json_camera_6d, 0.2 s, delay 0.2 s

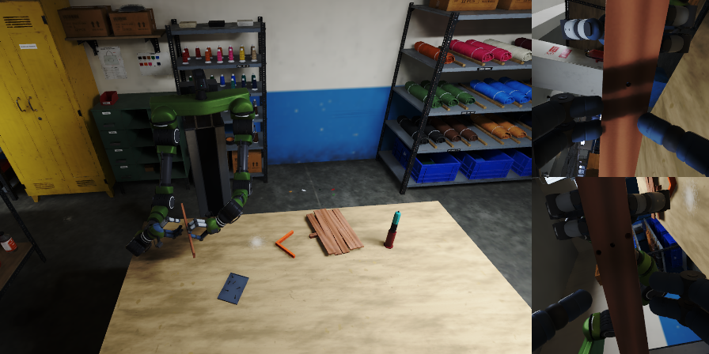R -401 226 1475, 93 -24 26, -3 68 73, 46, tips 0 -32 129, 12 31 130, -12 31 131. L -358 262 1432, -92 27 -27, 2 73 68, 27, tips 0 23 127, 12 -21 130, -12 -21 130. Base. Camera 2000, -1 -82 -57
{"right": {"position": [-0.401, 0.226, 1.475], "rotation": [0.358, 0.689, -0.631, -0.028, 0.683, 0.730], "gripper": 0.046, "thumb": [0.000, -0.032, 0.129], "index": [0.012, 0.031, 0.130], "middle": [-0.012, 0.031, 0.131]}, "left": {"position": [-0.358, 0.262, 1.432], "rotation": [-0.385, -0.624, 0.680, 0.016, 0.732, 0.681], "gripper": 0.027, "thumb": [0.000, 0.023, 0.127], "index": [0.012, -0.021, 0.130], "middle": [-0.012, -0.021, 0.130]}, "base": [0.000, 0.000, 0.000]}

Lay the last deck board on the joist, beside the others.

{"right": {"position": [-0.407, 0.227, 1.474], "rotation": [0.358, 0.689, -0.631, -0.028, 0.683, 0.730], "gripper": 0.046, "thumb": [0.000, -0.032, 0.129], "index": [0.012, 0.031, 0.130], "middle": [-0.012, 0.032, 0.131]}, "left": {"position": [-0.253, 0.244, 1.421], "rotation": [-0.455, -0.241, 0.858, 0.318, 0.856, 0.409], "gripper": 0.012, "thumb": [0.000, 0.007, 0.119], "index": [0.012, -0.009, 0.125], "middle": [-0.012, -0.009, 0.125]}, "base": [0.000, 0.000, 0.000]}
